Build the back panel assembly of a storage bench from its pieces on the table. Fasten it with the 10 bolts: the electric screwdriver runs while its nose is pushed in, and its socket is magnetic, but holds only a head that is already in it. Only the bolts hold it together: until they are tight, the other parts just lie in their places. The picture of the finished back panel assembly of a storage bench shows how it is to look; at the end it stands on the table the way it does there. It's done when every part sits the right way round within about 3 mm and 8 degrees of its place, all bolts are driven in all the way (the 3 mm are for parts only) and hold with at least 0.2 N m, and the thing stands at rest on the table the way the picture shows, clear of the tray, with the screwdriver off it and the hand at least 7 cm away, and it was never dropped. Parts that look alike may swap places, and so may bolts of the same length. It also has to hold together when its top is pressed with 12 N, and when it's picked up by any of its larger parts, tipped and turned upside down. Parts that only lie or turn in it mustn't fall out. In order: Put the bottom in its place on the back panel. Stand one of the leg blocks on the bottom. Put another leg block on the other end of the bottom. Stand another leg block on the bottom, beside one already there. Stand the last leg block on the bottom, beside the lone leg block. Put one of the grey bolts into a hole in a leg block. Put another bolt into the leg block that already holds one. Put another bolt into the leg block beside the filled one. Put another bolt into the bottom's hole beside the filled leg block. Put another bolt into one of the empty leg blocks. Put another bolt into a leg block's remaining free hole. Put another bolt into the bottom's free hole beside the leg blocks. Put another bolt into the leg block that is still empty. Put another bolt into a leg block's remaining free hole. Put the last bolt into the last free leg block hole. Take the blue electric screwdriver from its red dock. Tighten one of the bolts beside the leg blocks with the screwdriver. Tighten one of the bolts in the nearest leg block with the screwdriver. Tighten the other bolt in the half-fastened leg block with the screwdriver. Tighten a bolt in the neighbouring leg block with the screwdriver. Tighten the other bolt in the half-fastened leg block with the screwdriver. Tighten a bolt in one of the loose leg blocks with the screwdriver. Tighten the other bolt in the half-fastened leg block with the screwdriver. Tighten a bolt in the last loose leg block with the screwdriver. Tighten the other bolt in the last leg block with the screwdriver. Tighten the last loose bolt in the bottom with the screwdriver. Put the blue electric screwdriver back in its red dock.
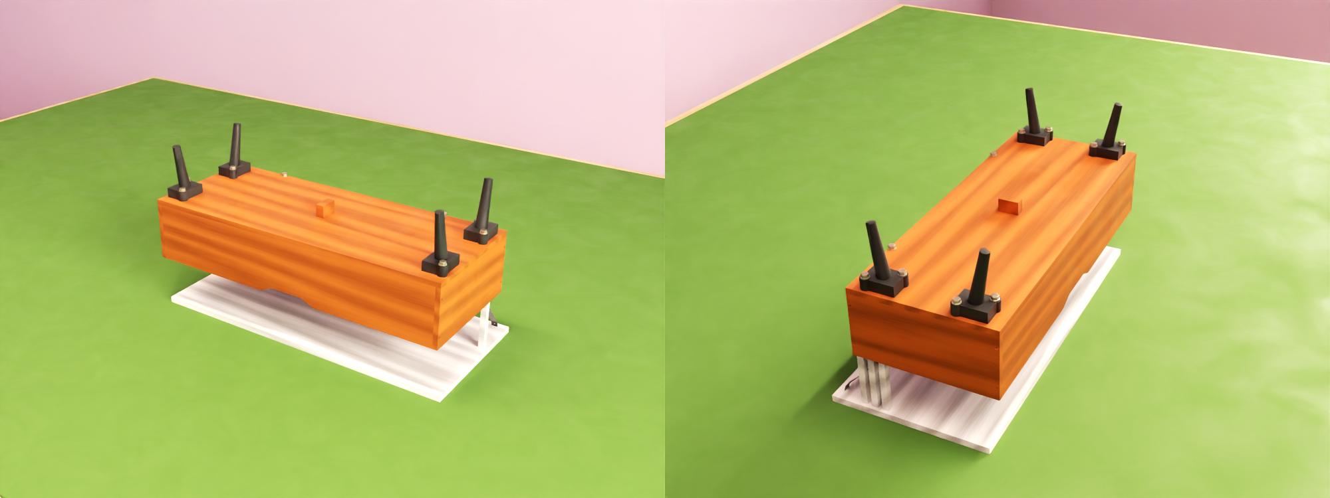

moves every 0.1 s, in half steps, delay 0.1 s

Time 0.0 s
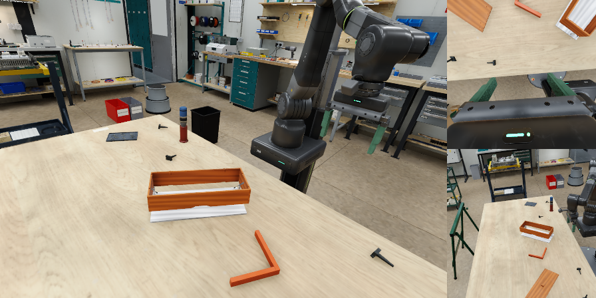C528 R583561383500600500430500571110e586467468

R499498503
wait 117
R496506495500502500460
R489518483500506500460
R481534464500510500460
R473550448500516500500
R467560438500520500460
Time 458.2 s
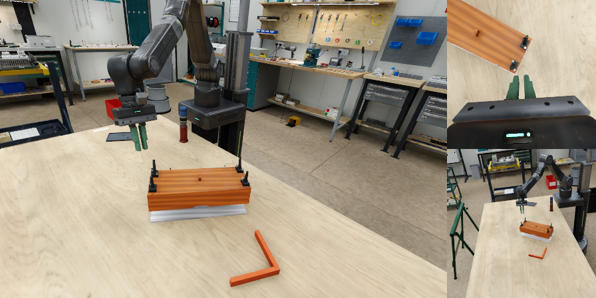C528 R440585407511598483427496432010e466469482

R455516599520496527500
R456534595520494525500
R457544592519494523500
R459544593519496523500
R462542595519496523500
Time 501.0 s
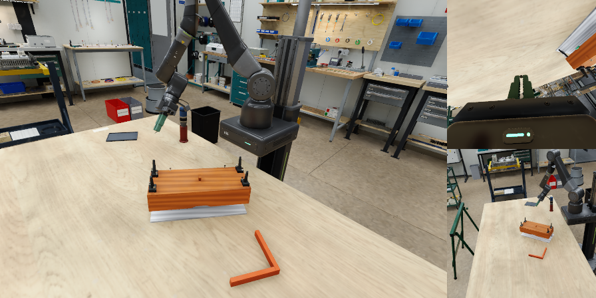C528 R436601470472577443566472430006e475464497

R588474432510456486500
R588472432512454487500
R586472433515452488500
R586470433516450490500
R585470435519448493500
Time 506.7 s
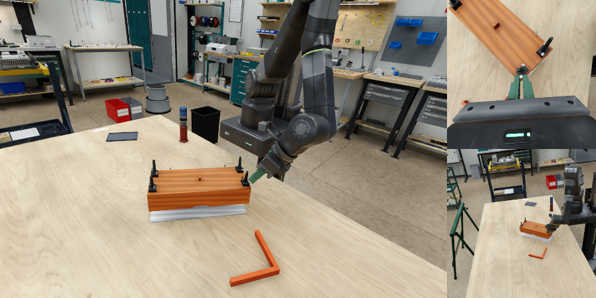C528 R528602393455585525548500588006e559470420

R496504501
R498504501
R498504501
R501504502
R501506502
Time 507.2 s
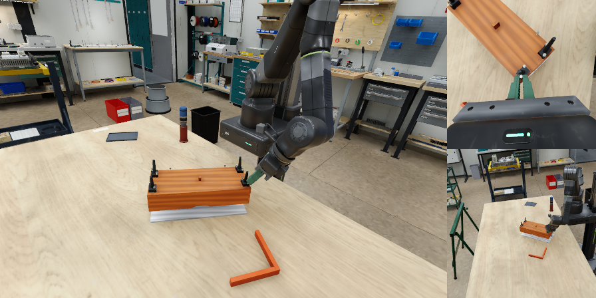C528 R527603393454585525548500588006e559471419

hold
hold
hold
hold
hold
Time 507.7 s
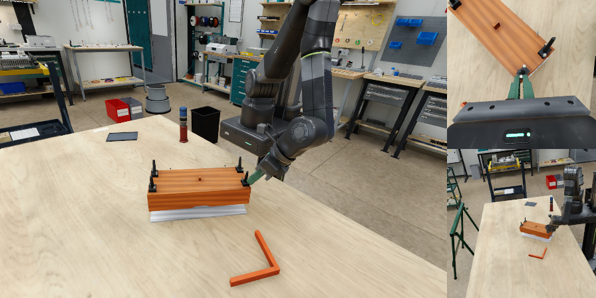C528 R527603393454585526548500588006e559471419

hold
hold
hold
hold
hold
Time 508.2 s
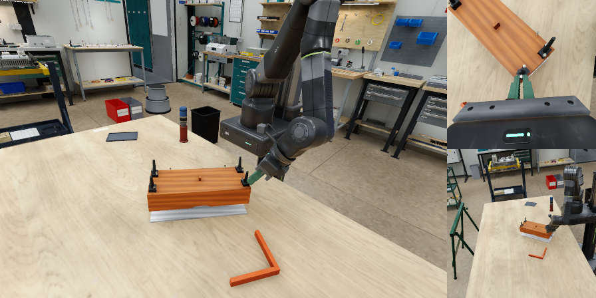C528 R527603393454585526548500588006e559471419

hold
hold
hold
hold
hold
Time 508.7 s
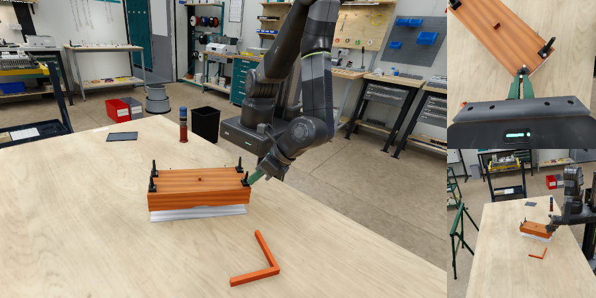C528 R527603393454585526548500588006e559471419

hold
hold
hold
hold
hold
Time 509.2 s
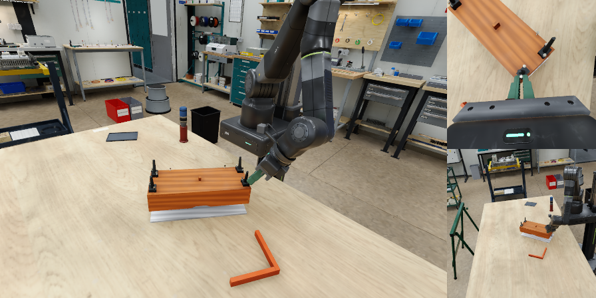C528 R527603393454585526548500588006e559471419

hold
hold
hold
hold
hold
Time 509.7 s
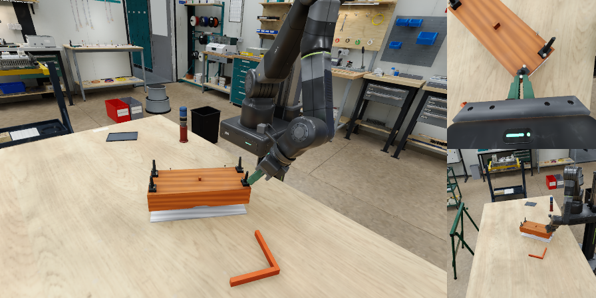C528 R527603393454585526548500588006e559471419

hold
R498502501
R500502500
hold
hold
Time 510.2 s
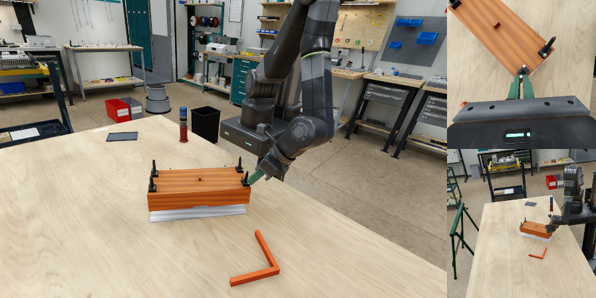C528 R527603393454585526548500588006e559471419

R500502500
R500504500
hold
R499502503
R499502503
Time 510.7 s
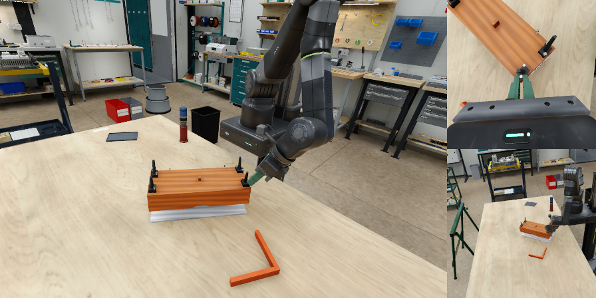C528 R527604393455585525548500588006e559472418

hold
hold
hold
hold
hold
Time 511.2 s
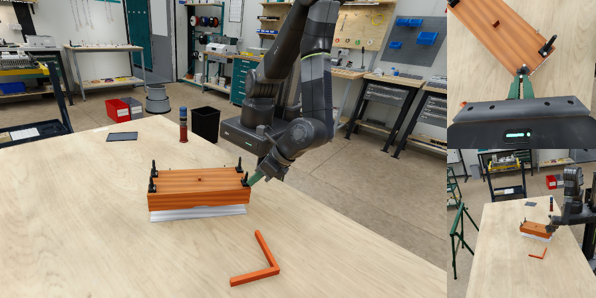C528 R527604393455585525548500588006e559472418

hold
hold
hold
hold
hold
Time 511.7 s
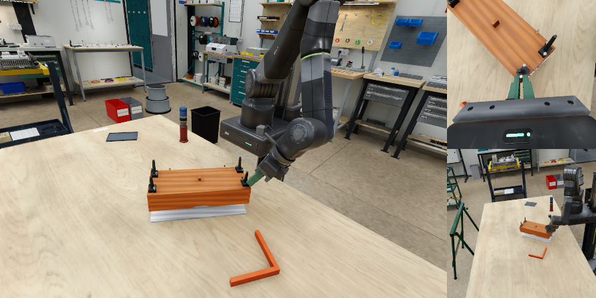C528 R527604393455585525548500588006e559472418

hold
hold
hold
hold
hold
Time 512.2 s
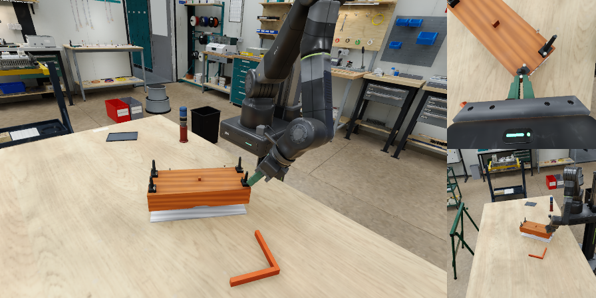C528 R527604393455585525548500588006e559472418

hold
hold
hold
hold
hold
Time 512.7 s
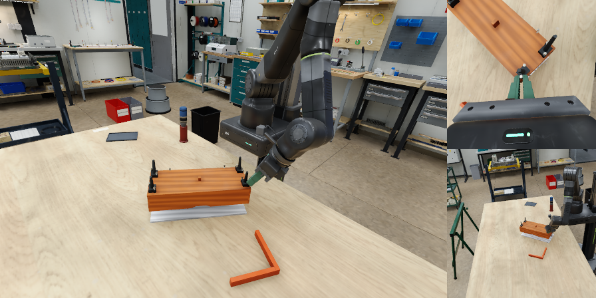C528 R527604393455585525548500588006e559472418

hold
hold
hold
hold
hold
hold
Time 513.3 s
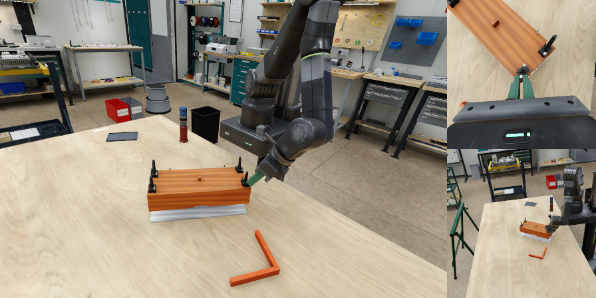C528 R527604393455585525548500588006e559472418

hold
hold
hold
hold
hold
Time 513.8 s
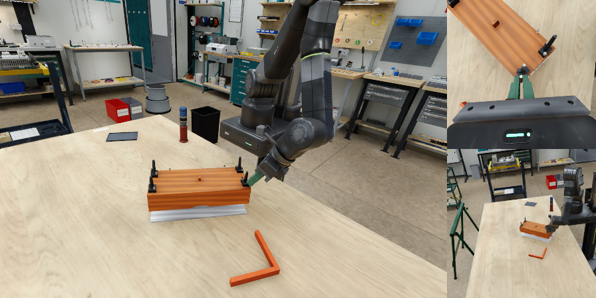C528 R527604393455585525548500588006e559472418

hold
hold
hold
hold
hold
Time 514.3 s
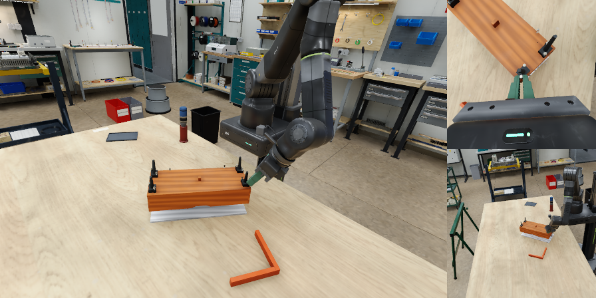C528 R527604393455585525548500588006e559472418

hold
hold
hold
hold
hold
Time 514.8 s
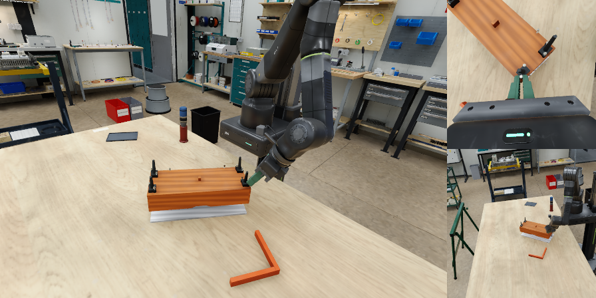C528 R527604393455585525548500588006e559472418

hold
hold
hold
hold
hold
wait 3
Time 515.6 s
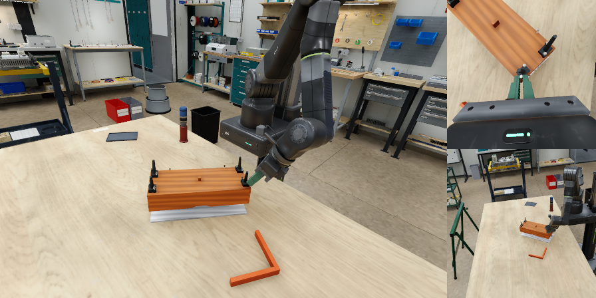C528 R527604393455585525548500588006e559472418

hold
hold
hold
R499500503
hold
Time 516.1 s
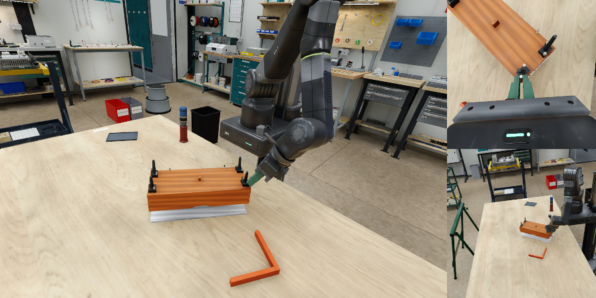C528 R527604393455585525548500588006e559472418

R501500502498500501514
R501500502500500500504
R501498502500500500500
R503484501
R509462501
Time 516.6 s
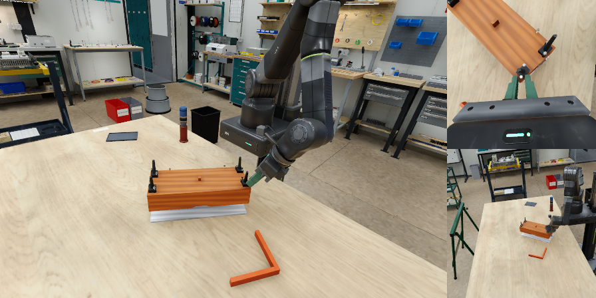C528 R527604393454585525548500588020e559471419

R502444516501496496500
R483436542501492491500
R465434562500490489500
R457434571500488489540
R456442578502488489540
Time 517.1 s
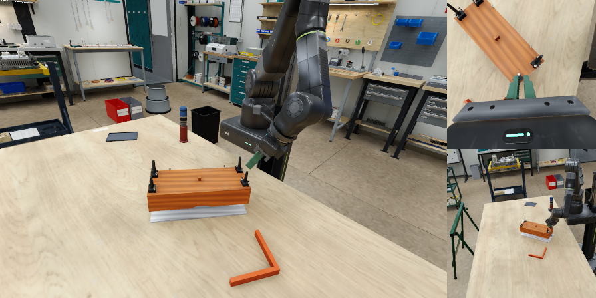C528 R523588402459588523543497590010e552456438

R453454583502488489540
R449466589500486489540
R448478591500486489539
R446486592500488489500
R446490592500488489500
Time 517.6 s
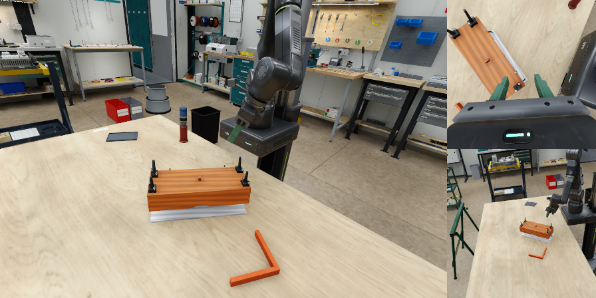C528 R510578426466592518530492595061e542445462

R449490593500488489500
R450488592500488489500
R449490589500486489500
R447490587498486490500
R445488588498488490500
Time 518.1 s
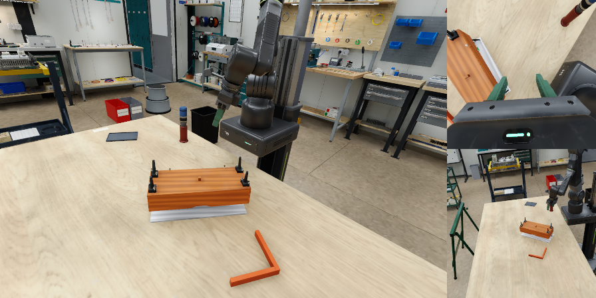C528 R497576448474595514518490598061e538442479

R445486590499488492500
R445486590499486492500
R447486589501486491500
R447488589501486491500
R445490590499486492500
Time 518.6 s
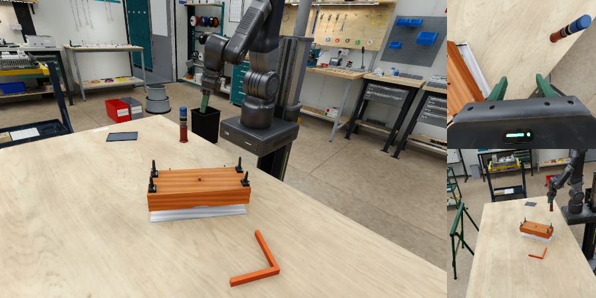C528 R482573473482598509504492600061e541441491

R445494588499488492500
R443500589498488490500
R445510588498486490500
R447520589498484490500
R451532588498486490500
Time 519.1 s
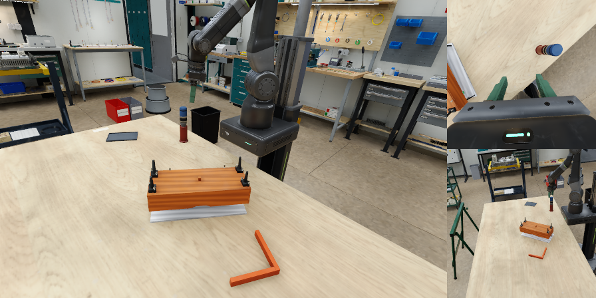C528 R468572497490599504491495599061e531441490

R451542583498486490500
R456548573499486492500
R463548562499488492500
R474538546498492494500
R484526527499496498500
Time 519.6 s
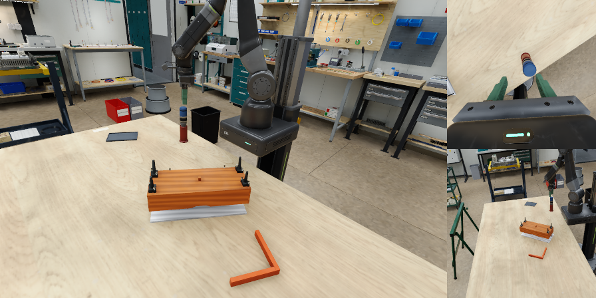C528 R456583518498600500477499597061e504448496

R494512513
hold
R500500500500500500500
hold
hold
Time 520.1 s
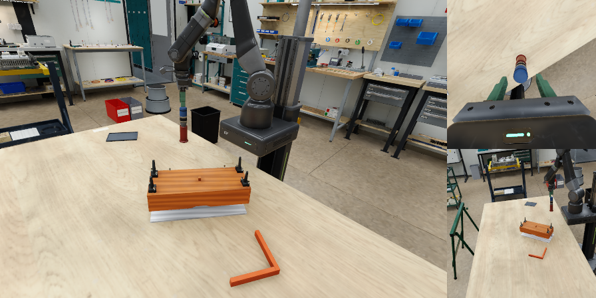C528 R453587522499600500475500597061e498450499

R502498499
hold
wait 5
R504510499
R508528497
R507548495
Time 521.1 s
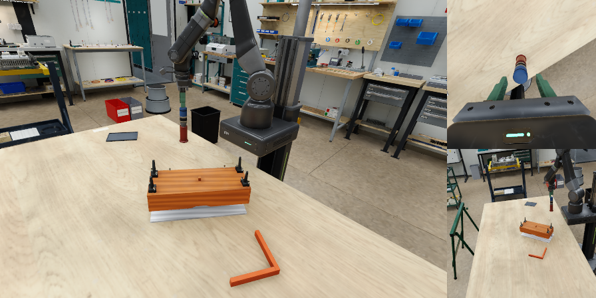C528 R454590522499600500475500597061e495451499

R503564497
R499568498
R501562497
R504550499
R504534499
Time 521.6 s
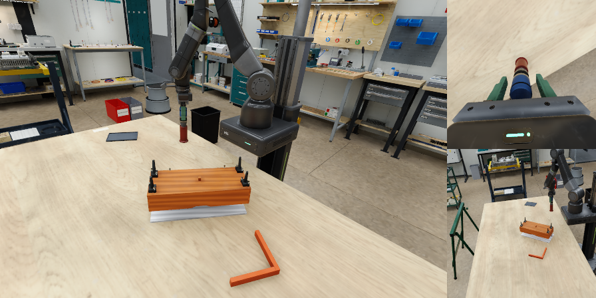C528 R454606522500600500475500597061e482459501

R502518499
hold
hold
R502498499500500500460
R502500499500500500460
R500500500500500500460
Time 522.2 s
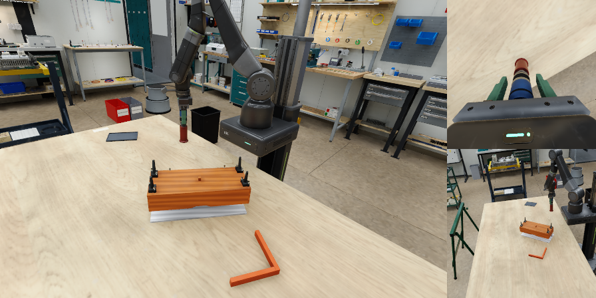C528 R454609522500600500475500597061e477463502

hold
R502498499500500500460
R503498501503500501490
R503498501503500501490
R503498501500500500490
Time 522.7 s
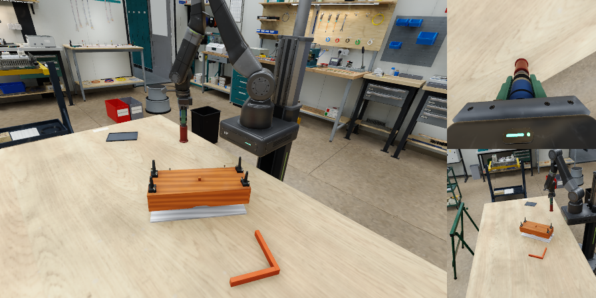C528 R454609522499600500475499597036e477463502

hold
hold
hold
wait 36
R503492501
R500474500
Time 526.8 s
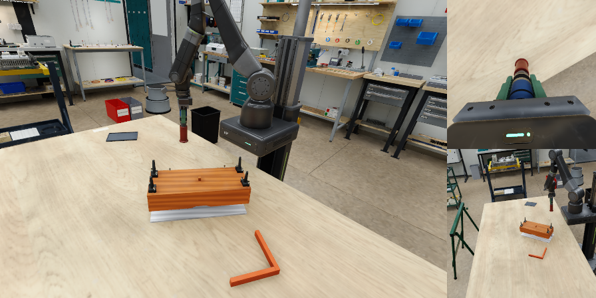C528 R454609522499600499475500597036e477463502

R500450500
R502426499
R504414499
R505410496500498500500
R502418482500492500500
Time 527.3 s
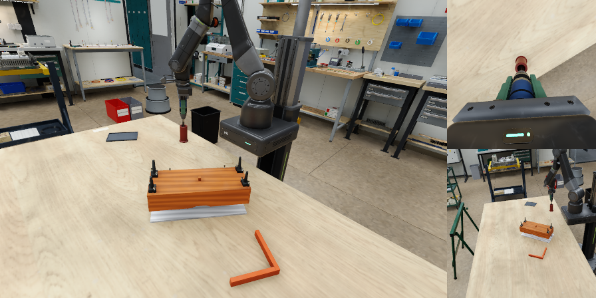C528 R454595522499600500475500597036e491454500

R502440448500480500500
R504464418500470500500
R508476404500466500500
R509482401500464500500
R507484402498462501500
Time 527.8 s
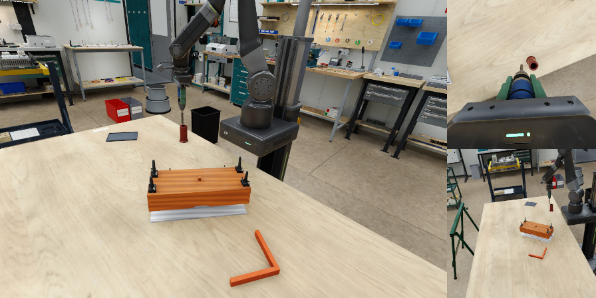C528 R455580507499600501456499590036e507446491

R507484402498462501500
R508482404499462498500
R510482403499462498500
R509484401498462501500
R508486399498462501500
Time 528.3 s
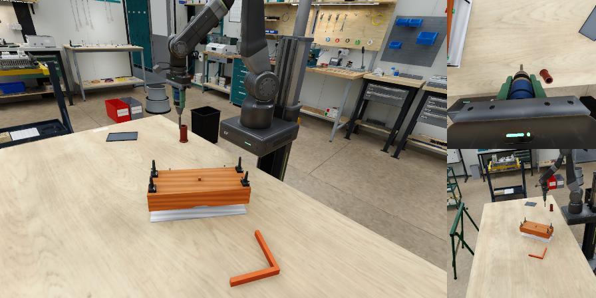C528 R457576480500600501428499569036e514445482

R506484400498464501500
R506482400498464501500
R506482400497462499500
R505484402499462498500
R503484401500462500500
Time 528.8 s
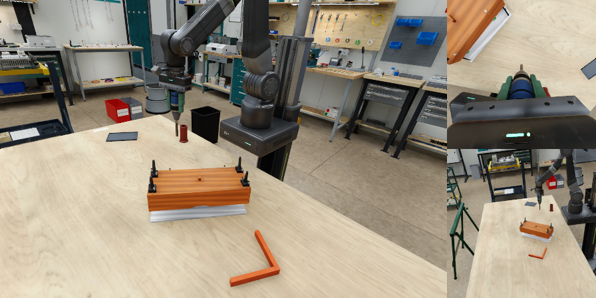C528 R459571450500600500407500536036e518445473

R503484401498462501500
R505484402498464501500
R508484404498464501500
R508484404500464500500
R507486408499466498500
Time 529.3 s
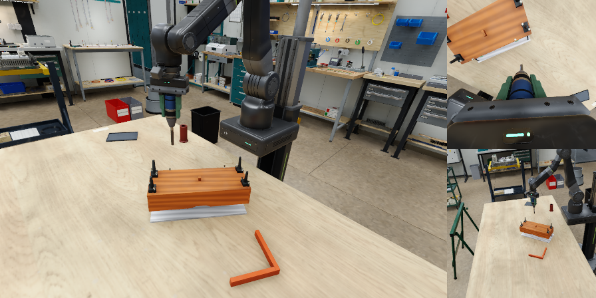C528 R461567424499600500400499502036e517448462

R504490424497470499500
R504492445498478501500
R503492467498488501500
R502494482500494500500
hold
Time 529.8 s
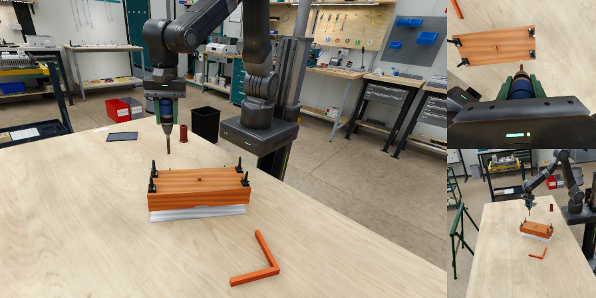C528 R462566408500600499402500482036e516450456

hold
hold
R501496502
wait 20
R501500504
R501516508
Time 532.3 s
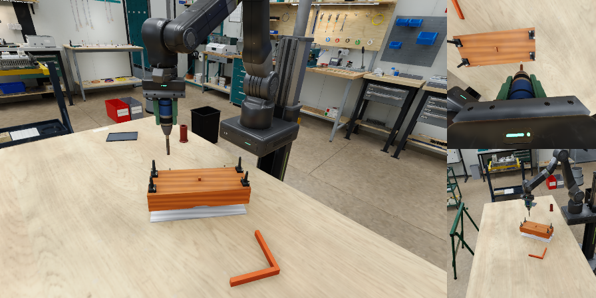C528 R461566407500600500402500481036e516450456

R502534510
R501542508
R501538504
R503528501
R503518501
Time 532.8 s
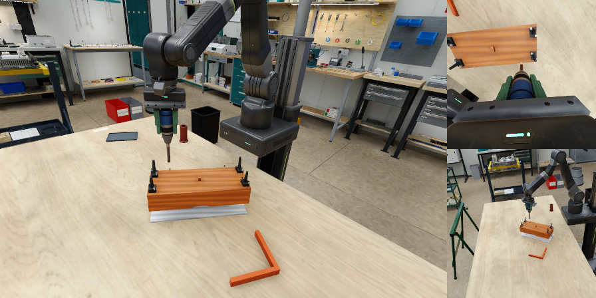C528 R461574408500600500402500481036e513453452

R503510501
R503506501
R501504502
R501502502
R501502502
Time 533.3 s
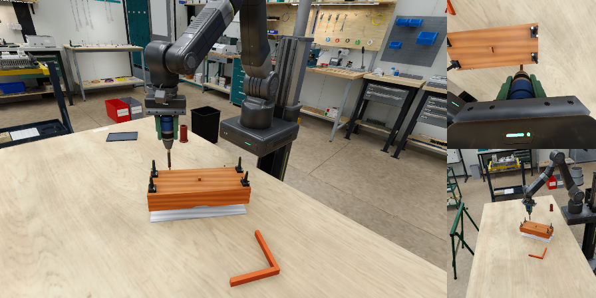C528 R461579408500600500402500481036e512454450

R503502501
R503504501
R503504501
hold
hold
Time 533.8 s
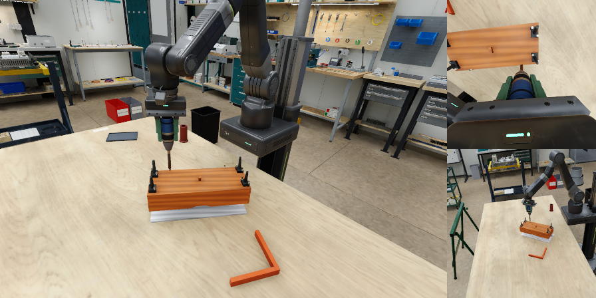C528 R462579408500600500402500481036e511454449

hold
hold
hold
hold
R501504502
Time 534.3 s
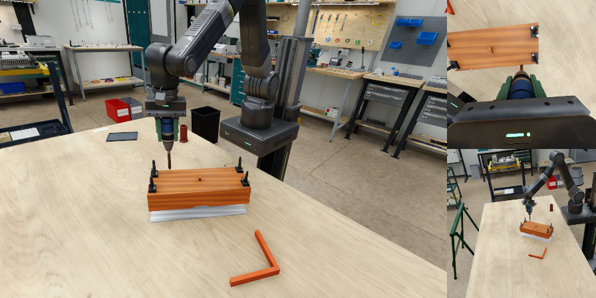C528 R462580408500600500402500481036e511454449

R503506501
hold
R503504503
R501504504
R501504504
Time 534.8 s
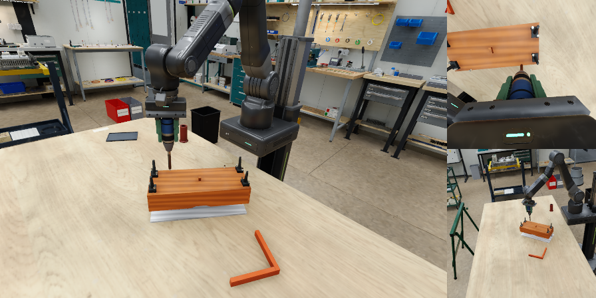C528 R462580408500600500402500481036e511455449

R499506503
hold
hold
R500506500
hold
